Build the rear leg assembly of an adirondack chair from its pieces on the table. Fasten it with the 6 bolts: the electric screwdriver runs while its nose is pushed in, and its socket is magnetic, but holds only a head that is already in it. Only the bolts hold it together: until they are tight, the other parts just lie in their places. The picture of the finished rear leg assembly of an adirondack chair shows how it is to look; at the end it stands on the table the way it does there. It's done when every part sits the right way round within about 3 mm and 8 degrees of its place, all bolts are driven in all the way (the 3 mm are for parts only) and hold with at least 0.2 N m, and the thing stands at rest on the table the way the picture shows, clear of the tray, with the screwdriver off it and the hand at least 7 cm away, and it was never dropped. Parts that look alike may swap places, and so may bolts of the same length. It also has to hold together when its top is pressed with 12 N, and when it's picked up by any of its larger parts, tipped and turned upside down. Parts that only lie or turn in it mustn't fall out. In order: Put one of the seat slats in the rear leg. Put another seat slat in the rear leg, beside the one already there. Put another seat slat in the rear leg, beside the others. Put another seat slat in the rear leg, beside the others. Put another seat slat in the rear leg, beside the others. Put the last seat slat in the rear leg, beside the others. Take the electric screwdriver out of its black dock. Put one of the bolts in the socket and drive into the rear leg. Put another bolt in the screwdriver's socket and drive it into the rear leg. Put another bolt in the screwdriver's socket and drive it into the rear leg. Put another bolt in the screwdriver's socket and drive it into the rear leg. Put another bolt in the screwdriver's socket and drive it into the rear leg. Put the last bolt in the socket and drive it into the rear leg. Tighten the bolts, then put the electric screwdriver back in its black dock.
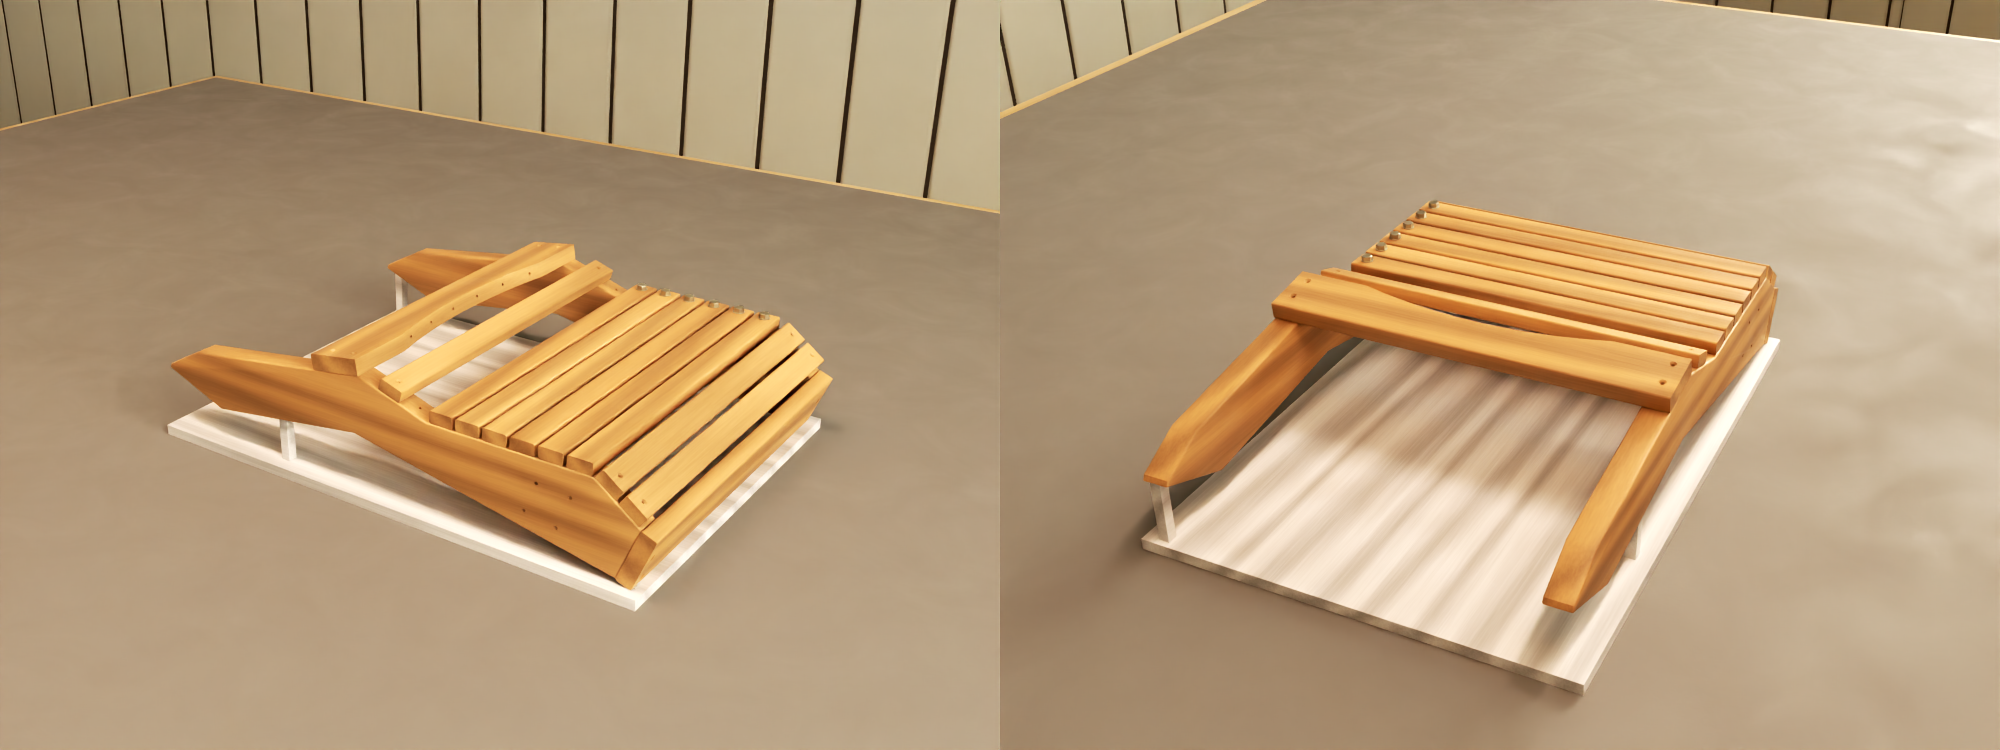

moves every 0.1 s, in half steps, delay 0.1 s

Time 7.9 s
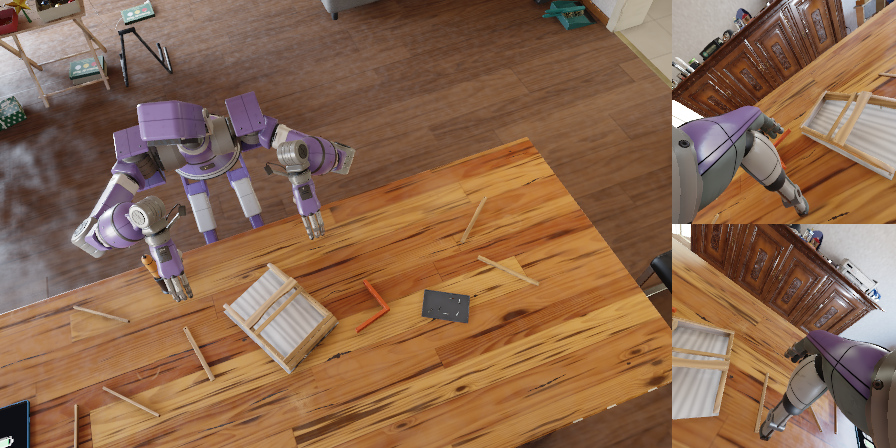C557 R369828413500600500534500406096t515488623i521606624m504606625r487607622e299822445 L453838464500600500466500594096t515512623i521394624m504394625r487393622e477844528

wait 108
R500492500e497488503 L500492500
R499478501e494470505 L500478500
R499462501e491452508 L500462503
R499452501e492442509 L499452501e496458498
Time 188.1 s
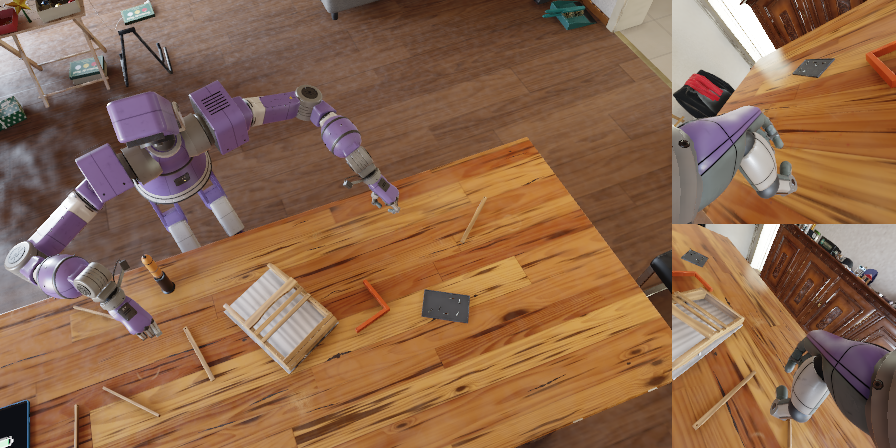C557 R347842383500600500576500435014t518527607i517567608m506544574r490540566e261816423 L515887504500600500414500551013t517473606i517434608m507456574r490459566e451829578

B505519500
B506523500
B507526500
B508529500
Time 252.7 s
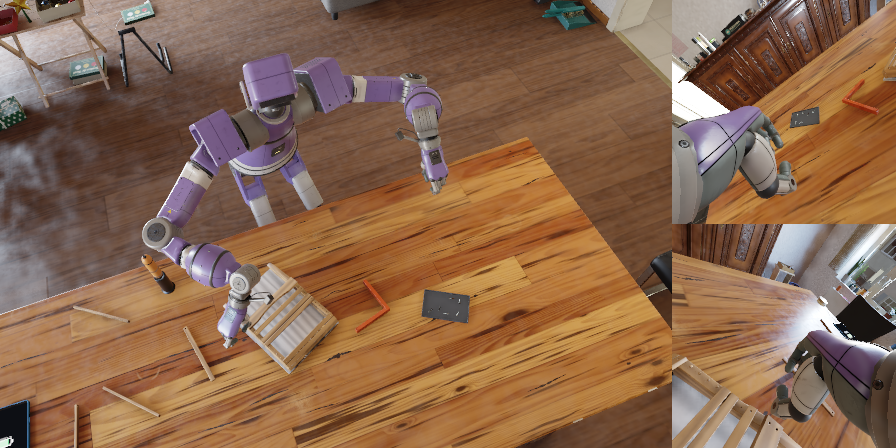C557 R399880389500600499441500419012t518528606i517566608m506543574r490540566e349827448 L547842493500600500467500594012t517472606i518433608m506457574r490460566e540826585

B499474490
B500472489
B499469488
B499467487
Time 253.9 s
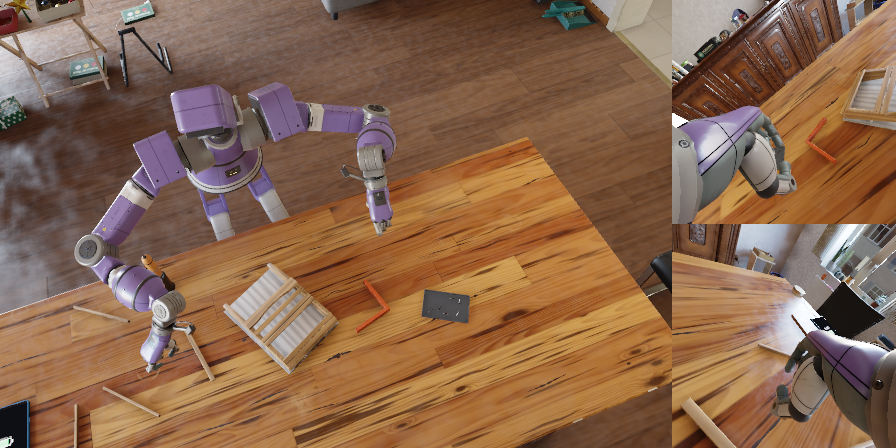C557 R343880371500600499432500426012t518528606i517566608m506543574r490540566e302827435 L503842458500600500478500598012t517472606i518433608m506457574r490460566e507826550

B499460484
B498460484
B498461485
B499461486
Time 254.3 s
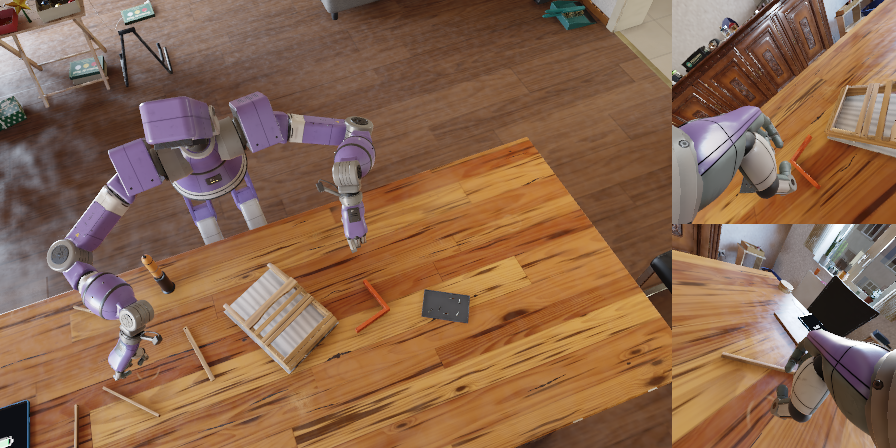C557 R319880365500600499429500430012t518528606i517566608m506543574r490540566e278827431 L482842444500600500483500599012t517472606i518433608m506457574r490460566e489826535

B499462486
B499465486
B499467487
B500470488
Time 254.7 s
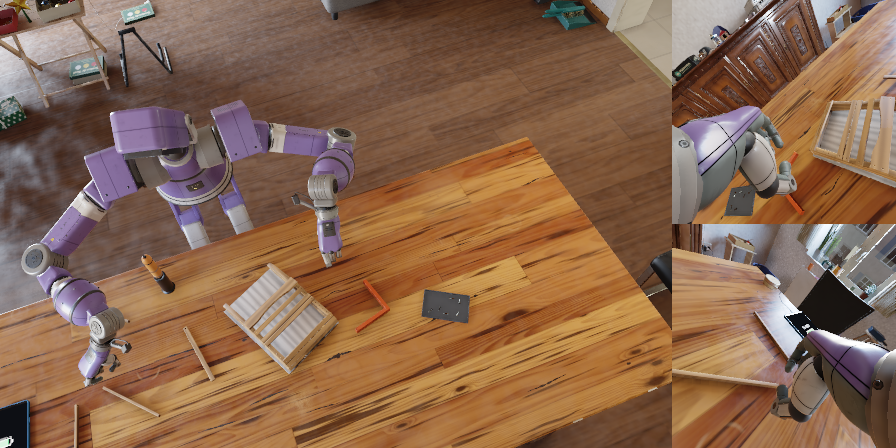C557 R301880362500600500426500432012t518528606i517566608m506543574r490540566e265827430 L467842434500600500487500599012t517472606i518433608m506457574r490460566e479826526

B500472490
B499475490
B499478492
B499481492
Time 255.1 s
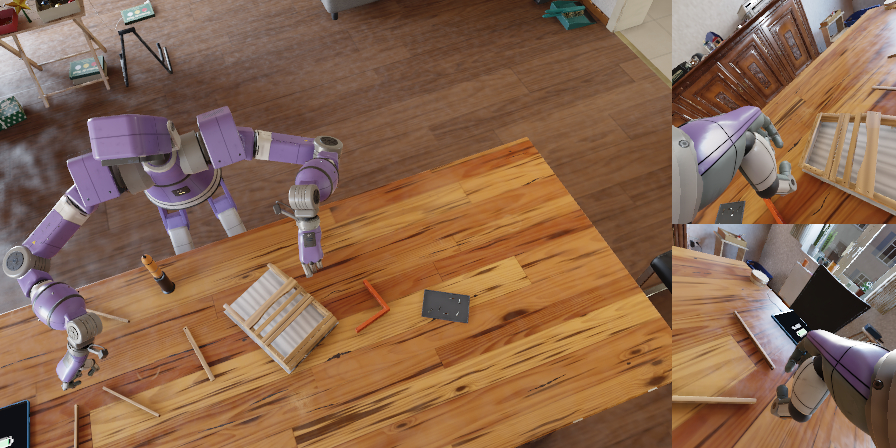C557 R284880359500600499424500435012t518528606i517566608m506543574r490540566e248827428 L453842426500600500490500599012t517472606i518433608m506457574r490460566e466826517

B500484494
B500488495
B500491497
B500495498
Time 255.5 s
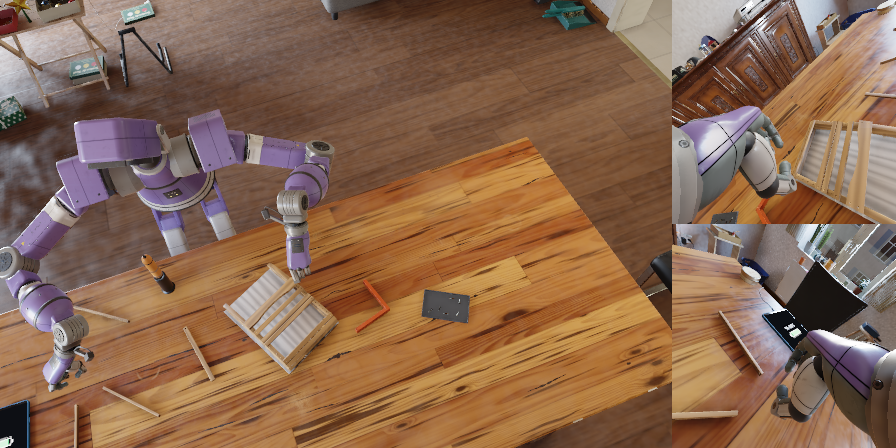C557 R277880358500600499423500436012t518528606i517566608m506543574r490540566e243827427 L447842423500600500491500600012t517472606i518433608m506457574r490460566e462826513

hold
hold
hold
hold
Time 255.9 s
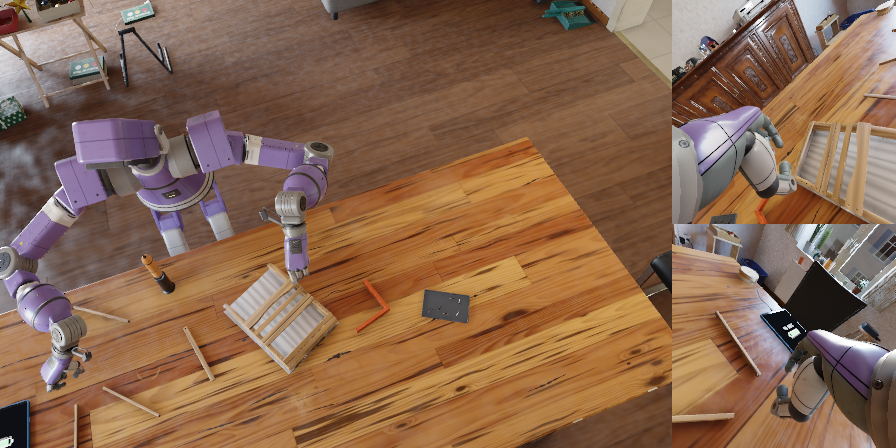C557 R277880358500600499423500436012t518528606i517566608m506543574r490540566e241827427 L447842423500600500491500600012t517472606i518433608m506457574r490460566e461826513

hold
hold
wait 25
R500502497499502499500
R500512482495506497500
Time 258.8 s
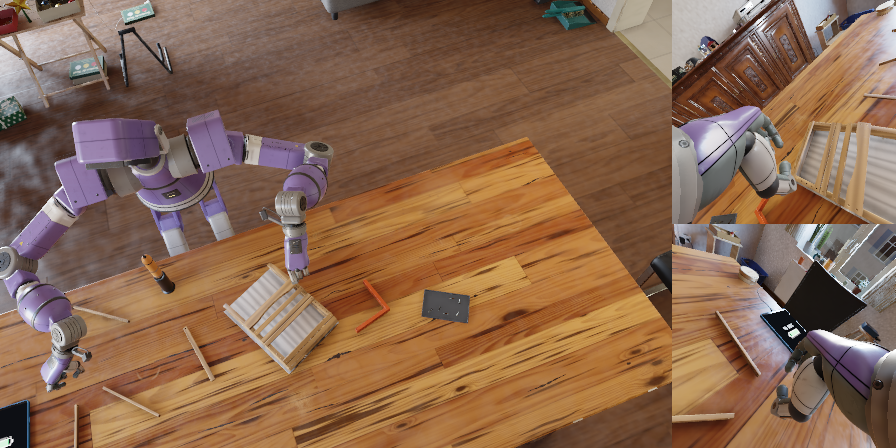C557 R277880358500600499423500436012t518528606i517566608m506543574r490540566e241827427 L446842423500600500491500600012t517472606i518433608m506457574r490460566e461826513

R501524462489512494500
R502536442482520492500
R501542429477526489500
R502548424474528489500
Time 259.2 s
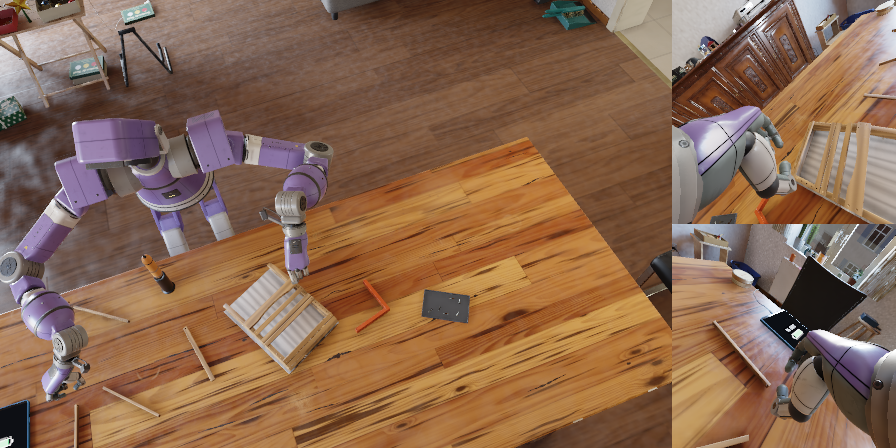C557 R277887347506599488415498447012t518528606i517566608m506543574r490540566e248833424 L446842423500600500491500600012t517472606i518433608m506457574r490460566e461826513

R502548424474528489500
R503550422474526489500
R503550422472526487500
R503550431475524487500e568522474
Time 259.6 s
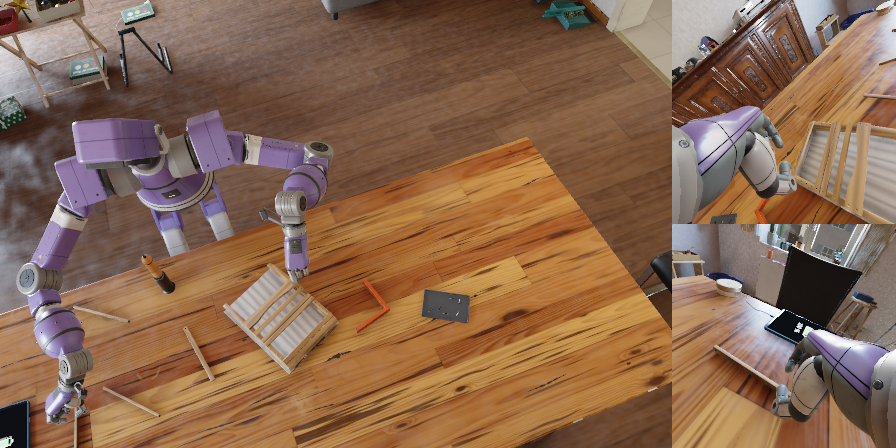C557 R278895332510596472408498462012t518528606i517566608m506543574r490540566e257838421 L446842423500600500491500600012t517472606i518433608m506457574r490460566e461826513

R502548442479522492500
R502540463486514496500
R501536483493506498500
R500528494496502498500
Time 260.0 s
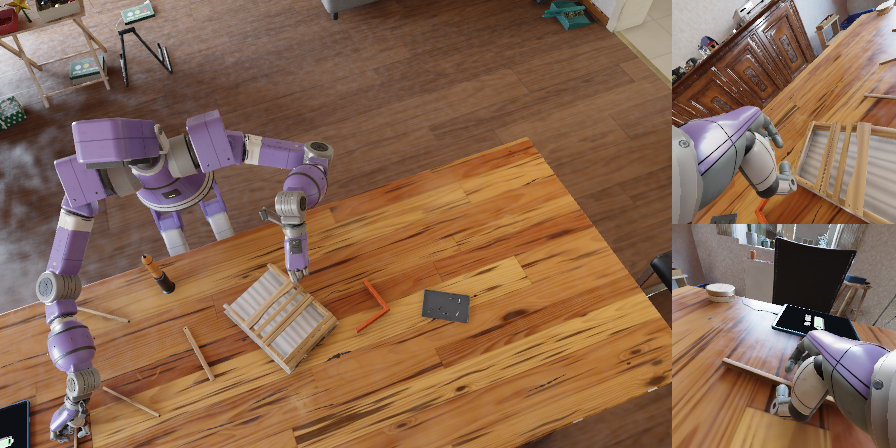C557 R278905322511591460403500474012t518528606i517566608m506543574r490540566e270842416 L446842423500600500491500600012t517472606i518433608m506457574r490460566e461826513

R499524499
R500514500
R500506500
hold
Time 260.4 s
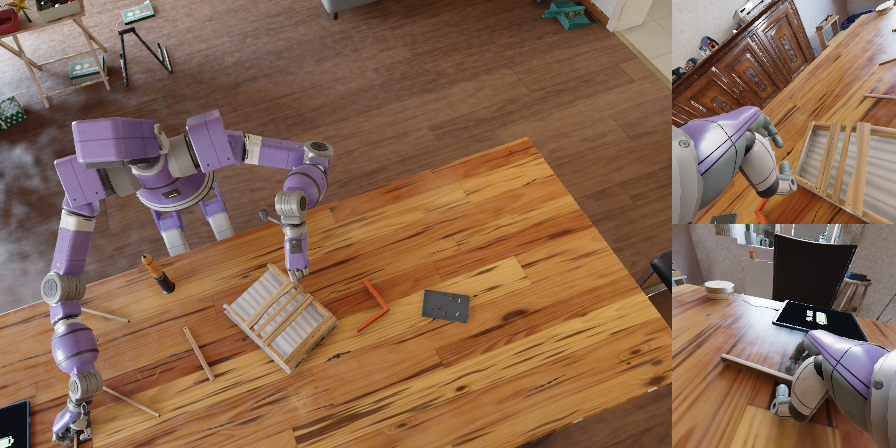C557 R278908321511591459403500474012t518528606i517566608m506543574r490540565e273844416 L446842423500600500491500600012t517472606i518433608m506457574r490460566e461826513

hold
Rr501500502
hold
R504506502
R507508502r500500502
R510510502
R513510502
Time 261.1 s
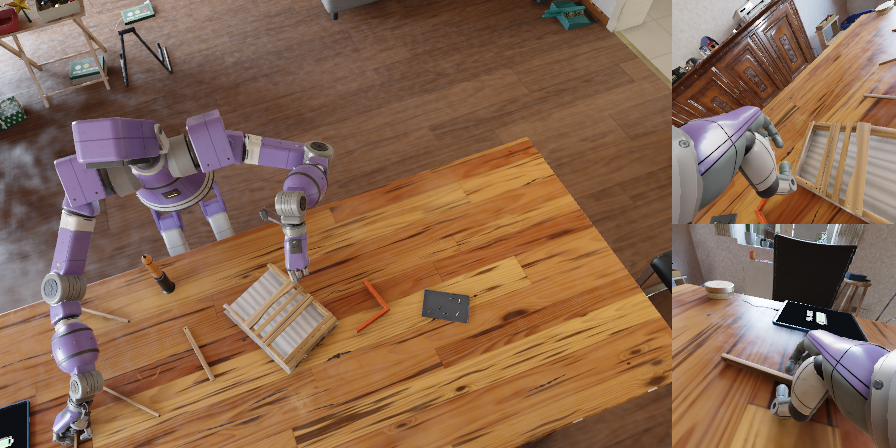C557 R278908321511591459403500474012t518528606i517566608m506543574r491540565e274844416 L446842423500600500492500600012t517472606i518433608m506457574r490460566e461826513

R515508502
R514504504
R510498502r499500503
R501480499r499500500
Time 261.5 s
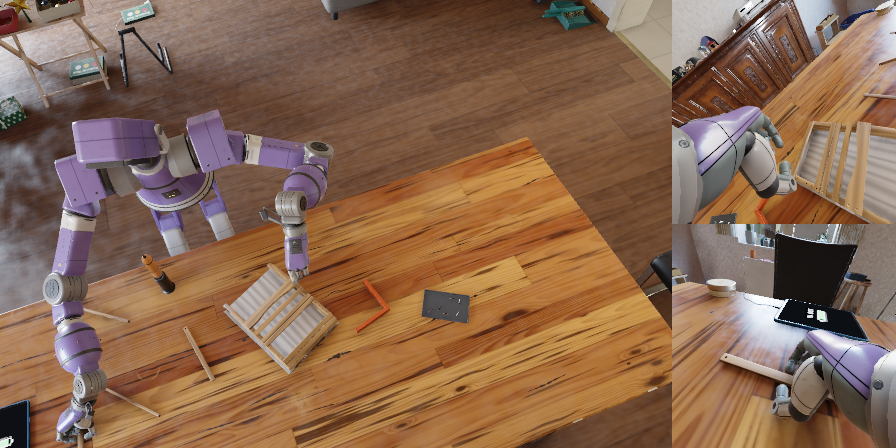C557 R281908322511591459403500474012t518528606i517566608m506543574r490540567e274844416 L446842423500600500491500600012t517472606i518433608m506457574r490460566e461826513

R493466498r500500499
R480456496
R469448493
R464444489
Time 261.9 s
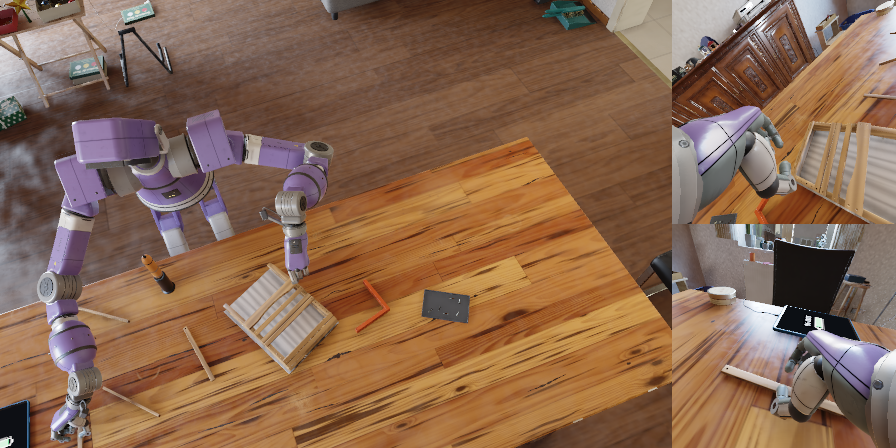C557 R279901321511590459403500474012t518528606i517566608m506543574r490540566e271843416 L446842423500600500491500600012t517472606i518433608m506457574r490460566e461826513

R469450493
R479466495e479480497
hold
hold
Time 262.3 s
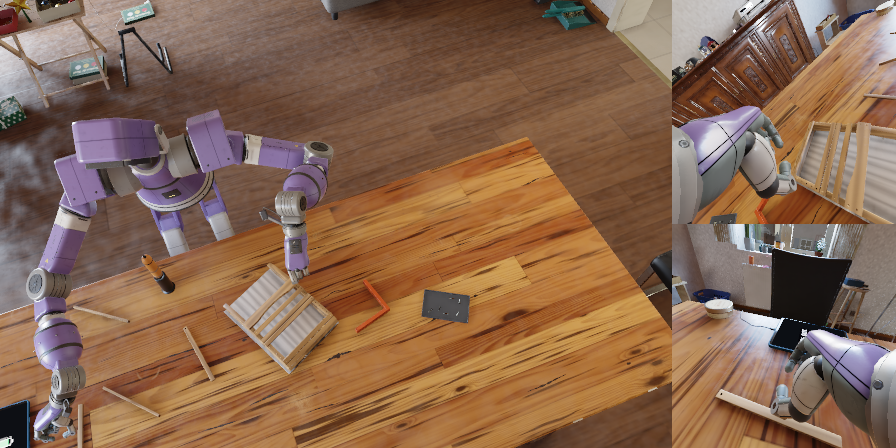C557 R273892320511590459403500474012t518528606i517566608m506543574r490540566e265839416 L446842423500600500491500600012t517472606i518433608m506457574r490460566e461826513

R500500500
hold
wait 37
R510518505
R528548510
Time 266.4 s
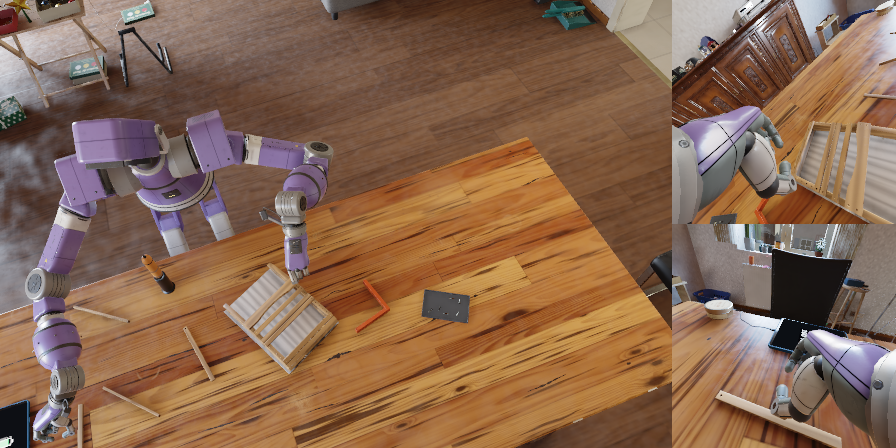C557 R273892320511590459403500474012t518528606i517566608m506543574r490540566e265838416 L446842423500600500491500600012t517472606i518433608m506457574r490460566e461826513

R535566512
R529564509
R517550504
R507536502
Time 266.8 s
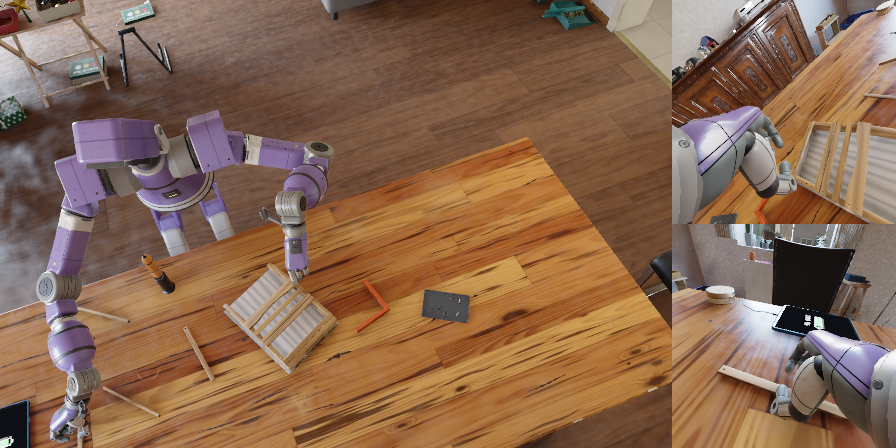C557 R279905322511590459403500474012t518528606i517566608m506543574r490540566e270843416 L446842423500600500491500600012t517472606i518433608m506457574r490460566e461826513

R501522501
hold
hold
hold
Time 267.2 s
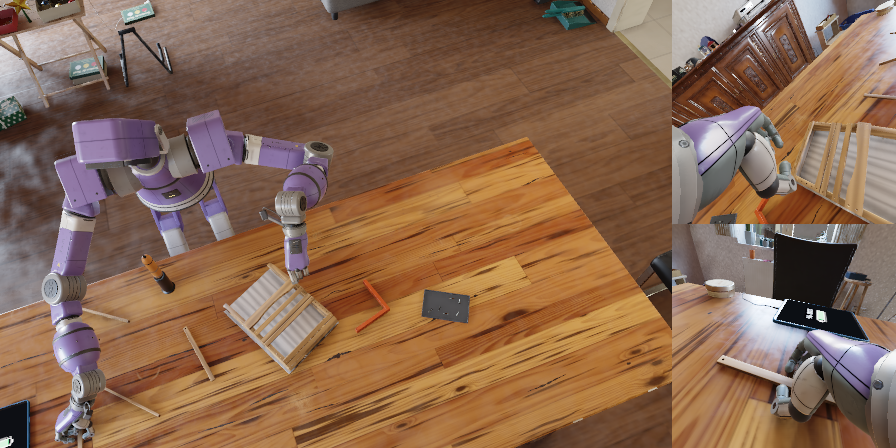C557 R279909322511590459403500474012t518528606i517566608m506543574r490540566e273845416 L446842423500600500491500600012t517472606i518433608m506457574r490460566e461826513

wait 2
R499504501
R499510501
R500514500
R500500500
hold
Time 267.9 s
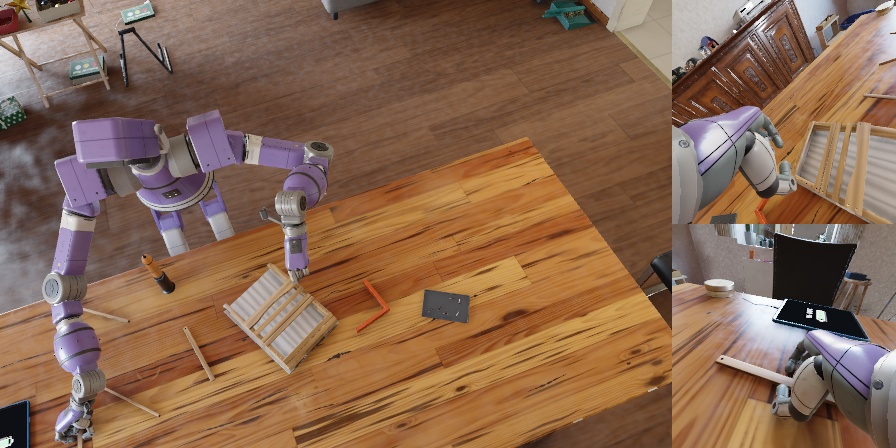C557 R279909322511590459403500474012t518528606i517567607m506543574r490540566e274845416 L446842423500600500491500600012t517472606i518433608m506457574r490460566e461826513

Rt499499501
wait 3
Rt499500500
Rt500505500i501495500
hold
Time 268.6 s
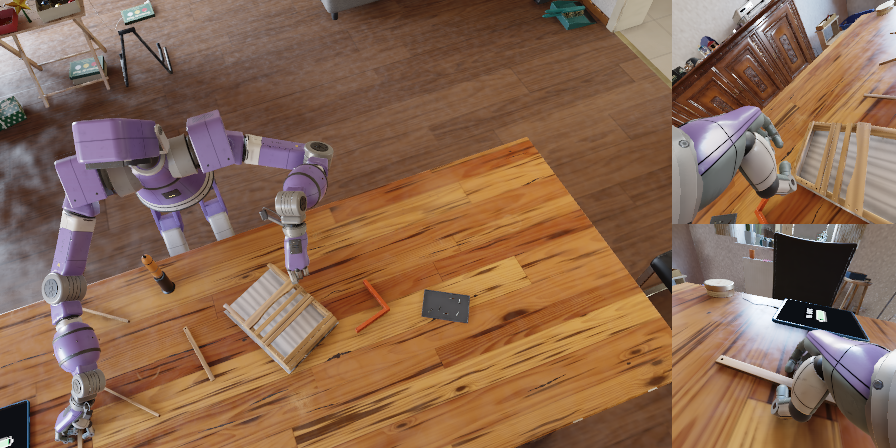C557 R279909322511590459403500474012t517528606i517566608m506543574r490540566e273845416 L446842423500600500491500600012t517472606i518433608m506457574r490460566e461826513

hold
Ri500495500
hold
Rt500502500
